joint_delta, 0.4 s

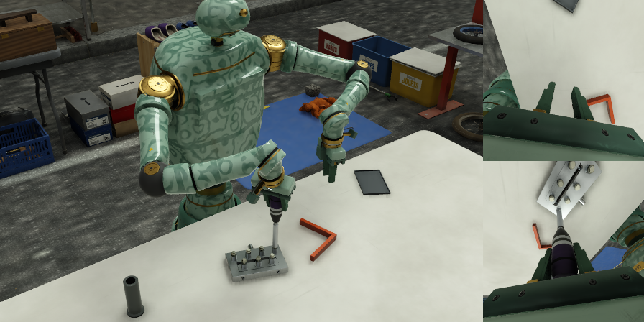R joints 75 40 -66 102 126 -108 -17, 467 -136 197, -12 32 -94, -94 -34 0, 37. L joints 82 44 -90 117 106 -102 -11, 412 172 123, 0 0 -100, 90 -44 0, 32. Torso joints 313. Base. Camera 1303 -1056 1132, -62 58 -54, 69 72 -1

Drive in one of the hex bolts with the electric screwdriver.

R492501502500489505493490 L500499500499501500500500 B500500500
